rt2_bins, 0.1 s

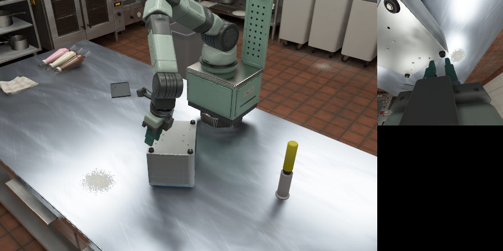R 507 88 198, 6 -30 -95, 98 18 0, 25. Camera 1136 790 892, -62 -54 -57, -66 75 0

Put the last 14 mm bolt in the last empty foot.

0 121 114 130 133 128 110 178
